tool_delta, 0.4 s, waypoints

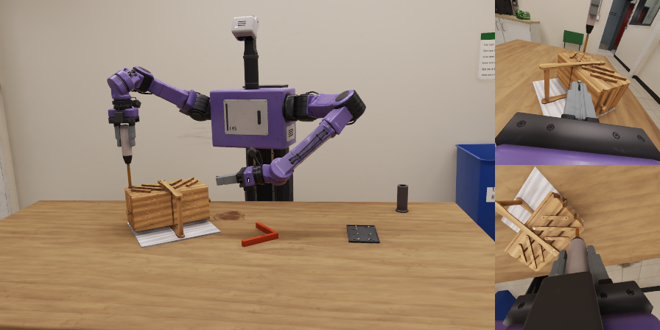R -443 255 1599, -1 100 0, -99 0 15, 35. L -109 386 1523, -98 15 14, 14 0 99, 2. Base. Camera 1324, -1 21 98, 100 4 0

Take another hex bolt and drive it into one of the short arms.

R501493451500500500466 L500500500500500500498 B500500500
